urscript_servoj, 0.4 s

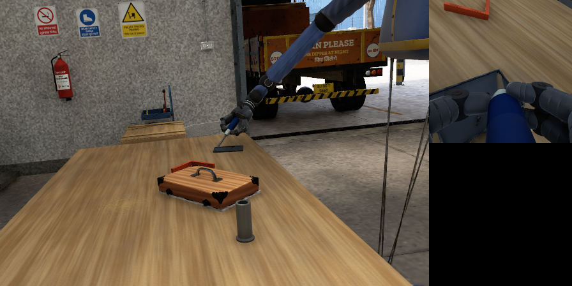R joints 53 68 -97 79 -3 26 134, 782 -538 840, 54 60 -59, 82 -53 22, 16, tips 0 -21 157, 15 15 159, -15 22 159. Torso joints 902. Base. Camera 543 1303 1222, 16 -96 -23, -99 -15 -8
servoj([0.9323, 1.1942, -1.6879, 1.3723, -0.0439, 0.4604, 2.3434])
rq_move(227)
set_thumb([0.000, -0.021, 0.157])
set_index([0.015, 0.015, 0.159])
set_middle([-0.015, 0.022, 0.159])
set_torso([0.902])
set_base([0.000, 0.000, 0.0000])

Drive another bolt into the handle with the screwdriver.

servoj([0.8016, 1.1594, -1.6332, 1.2711, 0.1637, 0.6013, 2.3677])
rq_move(252)
set_thumb([0.000, -0.009, 0.151])
set_index([0.015, 0.010, 0.156])
set_middle([-0.015, 0.004, 0.149])
set_base([0.000, 0.000, -0.0001])
